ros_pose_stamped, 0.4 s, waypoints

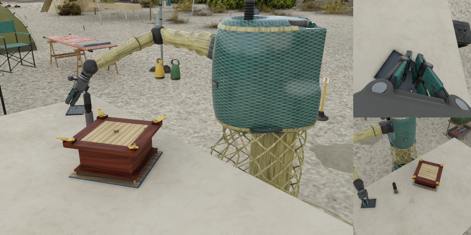R 853 -548 58, 57 5 -82, 9 -100 -1, 12. Base. Camera 788 1321 661, -27 -89 -37, -96 30 -1
pose: {position: {x: 0.8532, y: -0.5477, z: 0.0580}, orientation: {x: -0.952, y: -0.041, z: -0.302, w: 0.016}}
gripper: {position: 0.0123}
base: {forward: 0.0000, left: 0.0000, turn_left: 0.000}

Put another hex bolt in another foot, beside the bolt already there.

pose: {position: {x: 0.8549, y: -0.5508, z: 0.0471}, orientation: {x: -0.950, y: -0.037, z: -0.310, w: 0.013}}
